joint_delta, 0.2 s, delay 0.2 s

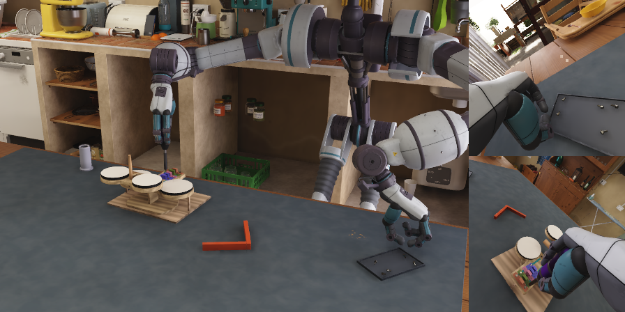R joints 26 73 9 118 74 -67 5, 610 -462 955, -1 -1 -100, 94 34 -1, 25, tips 21 35 153, 33 80 154, 8 81 154. L joints 110 49 -106 107 60 -105 157, 661 326 786, 3 3 -100, 8 -100 -3, 0, tips 24 -45 133, 27 -72 136, 9 -54 93. Torso joints 418. Base. Camera 2017 472 1547, -84 -41 -37, -44 90 0

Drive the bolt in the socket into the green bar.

R505501496504499499509485t502525492i499490497m500489495 Li500500500m500500500 B500500500
